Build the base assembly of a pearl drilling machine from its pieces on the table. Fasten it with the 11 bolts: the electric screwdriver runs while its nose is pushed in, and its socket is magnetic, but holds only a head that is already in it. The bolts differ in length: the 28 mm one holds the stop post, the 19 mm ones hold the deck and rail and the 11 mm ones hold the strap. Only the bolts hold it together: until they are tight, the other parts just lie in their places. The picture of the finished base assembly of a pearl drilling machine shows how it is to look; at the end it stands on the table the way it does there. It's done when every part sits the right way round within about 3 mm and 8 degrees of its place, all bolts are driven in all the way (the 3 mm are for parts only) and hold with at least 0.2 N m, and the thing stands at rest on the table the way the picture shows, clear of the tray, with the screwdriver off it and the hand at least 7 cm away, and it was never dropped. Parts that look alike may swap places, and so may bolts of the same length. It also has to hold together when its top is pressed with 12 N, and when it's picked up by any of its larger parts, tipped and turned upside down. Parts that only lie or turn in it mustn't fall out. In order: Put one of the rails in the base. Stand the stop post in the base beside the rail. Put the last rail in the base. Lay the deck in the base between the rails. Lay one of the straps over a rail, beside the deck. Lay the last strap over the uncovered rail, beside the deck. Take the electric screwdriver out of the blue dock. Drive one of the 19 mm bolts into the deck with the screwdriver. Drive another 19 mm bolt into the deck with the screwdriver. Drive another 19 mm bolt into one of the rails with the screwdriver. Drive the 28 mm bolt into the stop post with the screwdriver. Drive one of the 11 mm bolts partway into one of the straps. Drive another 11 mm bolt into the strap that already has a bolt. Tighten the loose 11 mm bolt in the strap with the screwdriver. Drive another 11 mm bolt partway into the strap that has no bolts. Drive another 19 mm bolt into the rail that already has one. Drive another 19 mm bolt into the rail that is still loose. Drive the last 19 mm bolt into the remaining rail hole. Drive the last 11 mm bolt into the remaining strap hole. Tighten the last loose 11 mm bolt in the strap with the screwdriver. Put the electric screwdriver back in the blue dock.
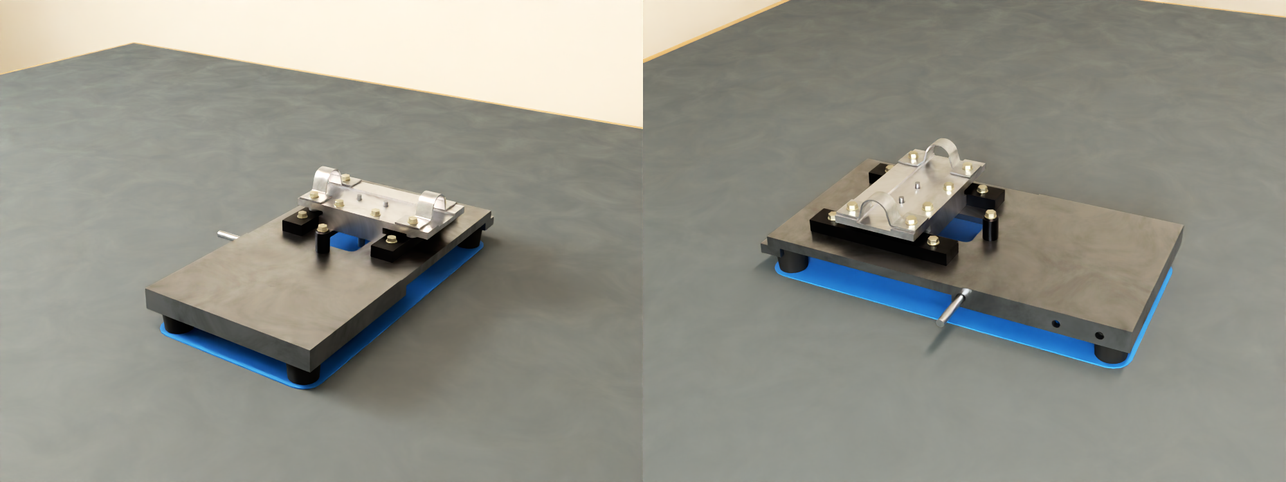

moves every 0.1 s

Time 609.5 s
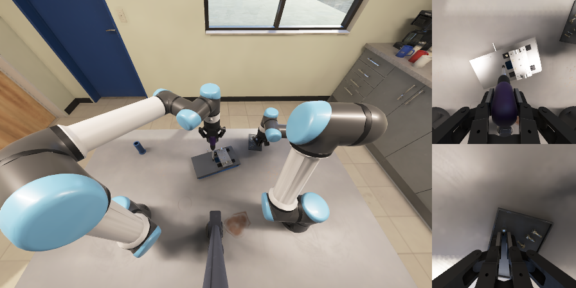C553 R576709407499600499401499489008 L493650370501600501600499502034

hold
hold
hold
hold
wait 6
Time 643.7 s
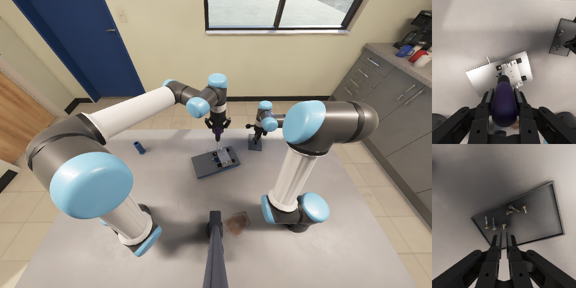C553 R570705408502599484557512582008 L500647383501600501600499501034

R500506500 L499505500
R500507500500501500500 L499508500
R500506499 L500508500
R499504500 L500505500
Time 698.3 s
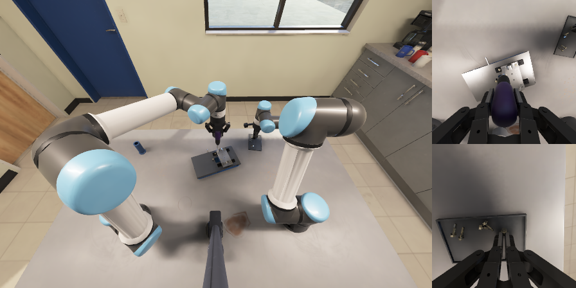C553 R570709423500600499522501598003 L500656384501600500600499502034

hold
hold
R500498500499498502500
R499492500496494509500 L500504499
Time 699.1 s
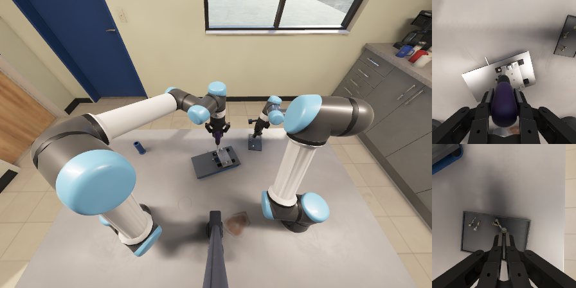C553 R568702421471594483499517598003 L500656384501600501600498501034

R494488483490486530500
R494488481492486530500
R493488481493487531500
R493488481494488532500
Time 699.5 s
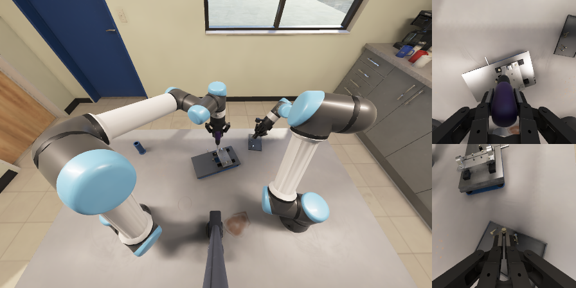C553 R566696413439571465470521593003 L500656384501600501600499501034

R493488481495490532500
R490487479496491533500
R485488477497493531500 L499504500
R476490476497495524500 L499505500
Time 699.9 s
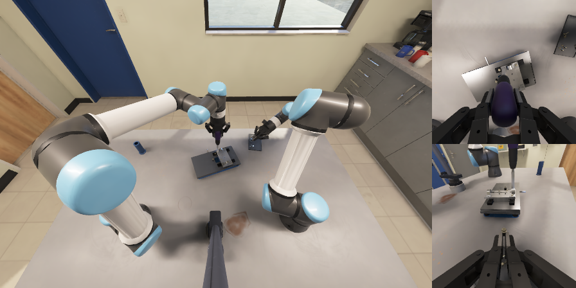C553 R561691404419536453452506587003 L500656384502600501600498501034

R471493476498497515500
R474496481499499507500
R481498488
R491499494500500501500 L500504500
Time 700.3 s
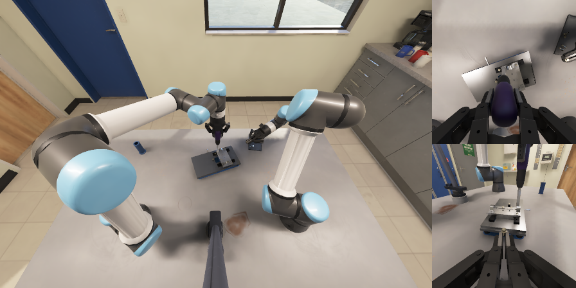C553 R550689396416524451449501586003 L500656384502600500600498501034

hold
R500500500
hold
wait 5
L500500499
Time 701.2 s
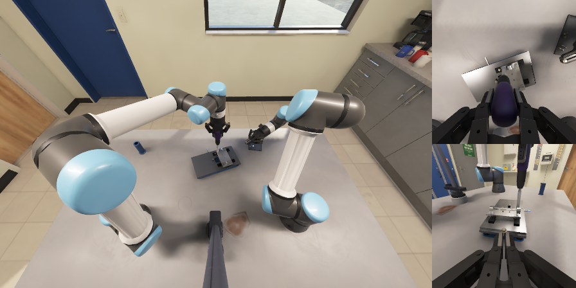C553 R549689396416524451449500586003 L500656384502600500600498501034

L500495499
L500487499
L502479500
L517475504
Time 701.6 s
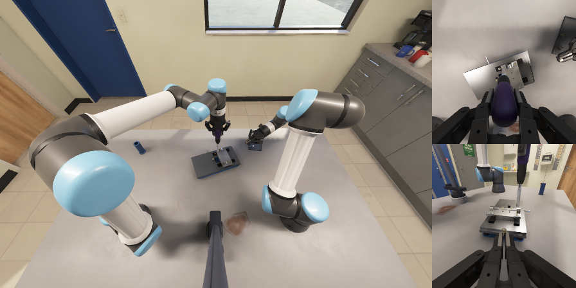C553 R550689396416524451449500586003 L500651383502600501600498501034

L534479509
L546484512499500501500
R500500500 L550486513
L551487512500500500500
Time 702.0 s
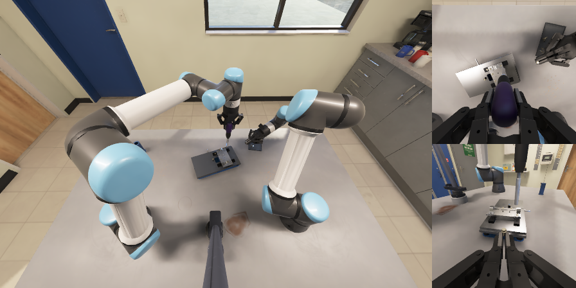C553 R549689396416524451449500586003 L518643388500600500600500501034

L551487512
L550488513
L547489512
L539493509
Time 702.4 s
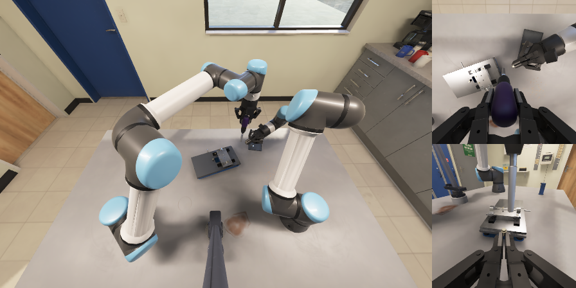C553 R550689396416524451449500586003 L540638393500600500600500501034

L527498507500500500500
L514500503
L505500501
hold
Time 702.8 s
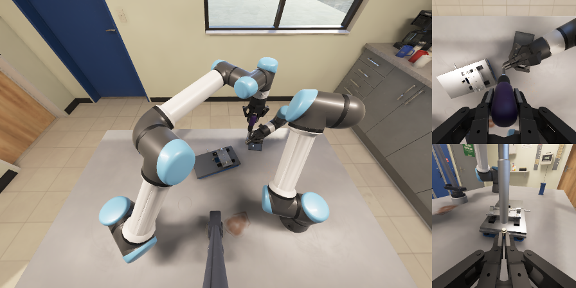C553 R550689396416524451449500586003 L548638395500600500600500501034

hold
hold
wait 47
R500499500 L500499500500502500500
R500497501 L500500500500508500500
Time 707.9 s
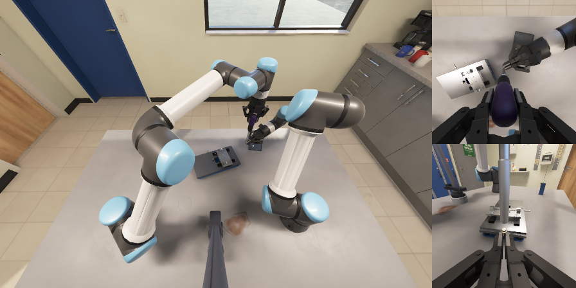C553 R550688396416524451449500586003 L548638395500600500600500500034

R500495501 L500501500500513500500
R500495501 L500501500500515500500
R500496501 L500500500500513500500
R500496500 L500501500500507500500
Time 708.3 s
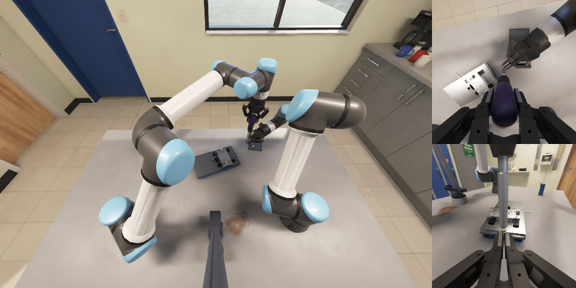C553 R550686396416524451449500586003 L548639395500600500598500480034

hold
hold
R500499500
R500498500
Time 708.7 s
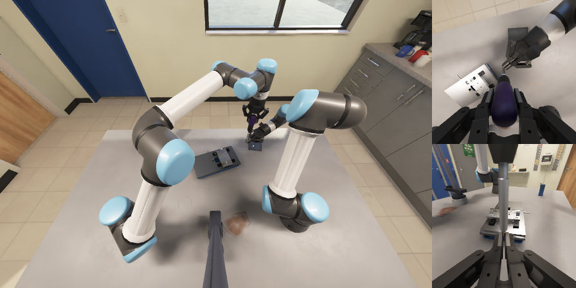C553 R550686396416524451449500586003 L548639395500600500598500478034

R500497501
hold
L500500500
L500500500500497500500
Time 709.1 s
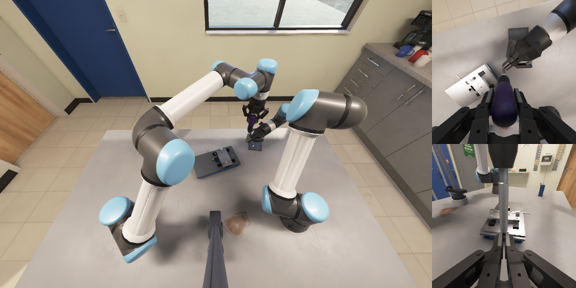C553 R550685396416524451449500586003 L548639395500600500598500478034

R499501500 L500499500500496500500
R499501499 L500498500499500500500
R500501498 L500498500499504499500
R502500499 L500498500500506499500
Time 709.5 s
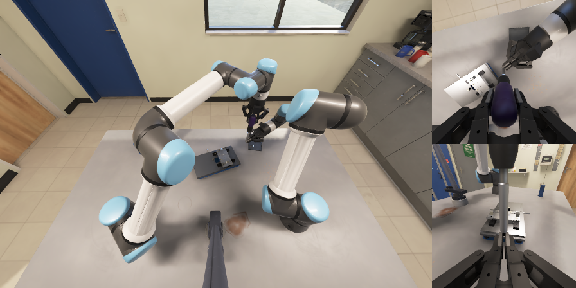C553 R549685396416523451449500586003 L547639395500600499598500479034

L501498500501505499500
R501500501 L500498500500500500500
R501500501 L500498500500495500500
R500500501 L500498500500492500500
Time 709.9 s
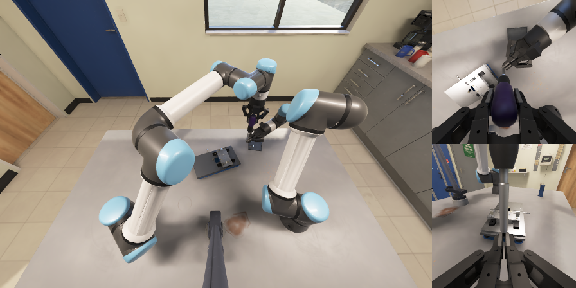C553 R550685396416523451449501586003 L548639395501600500598499478034

R499500501 L500498500500494500500
R499500500 L500499499500501500500
R499499499 L500499499500507500500
L500499500499512500500
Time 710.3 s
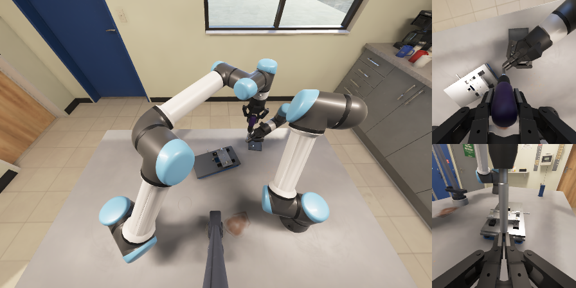C553 R550685396416523451449500586003 L548639395500600500598500478034

R500499500 L500499500499511500500
R500499500 L500500500500500500500
R500498500 L500500500500489500500
L500500500500487500500
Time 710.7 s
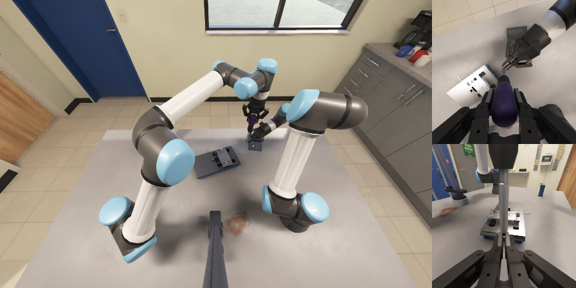C553 R550684396416524451449500586003 L548639395500600500597500477034

L500500500500491500500
R500500500 L500501500500500500500
L500501501500506499500
L500500500500505499500
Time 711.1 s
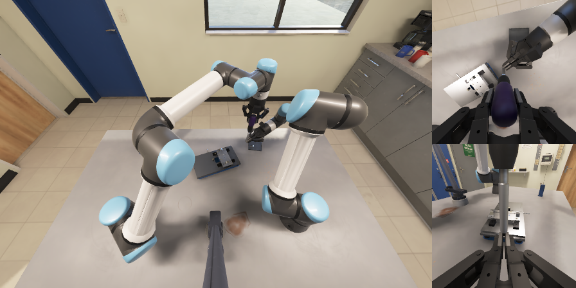C553 R550684396416524451449500586003 L548639395500600500598500480034

L500500500500502500500
hold
L500500500
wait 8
R500500500500500500514
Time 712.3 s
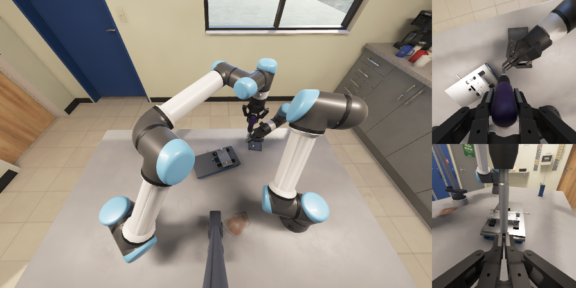C553 R550684396416524451449500586003 L548639395500600500598500478034

R500500500500500500512
hold
hold
hold
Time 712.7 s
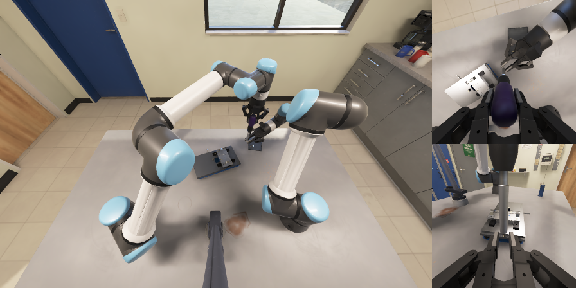C553 R550684396416524451449500586018 L548639395500600500598500478034

hold
hold
hold
hold
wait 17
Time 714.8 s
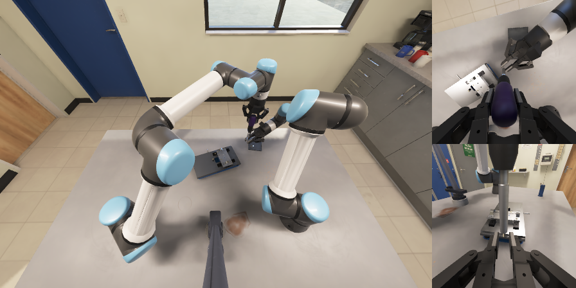C553 R550684396416524451449500586018 L548639395500600500598500478034

hold
hold
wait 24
R503501502508497500500
R506501504519494501500
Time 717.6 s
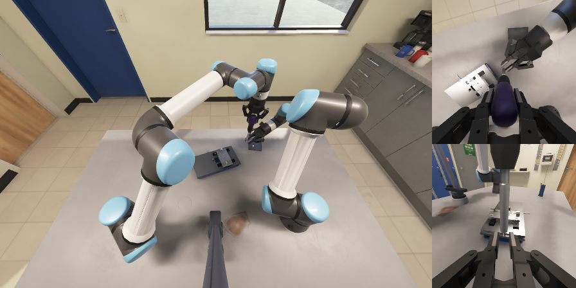C553 R550685396417526450448496585018 L548639395500600500598500478034

R509501506527491502500
R510502506530489501500 L499499499
R511502507532487501500 L492500493500499500500
R512502506532485501500 L482501484500497500500
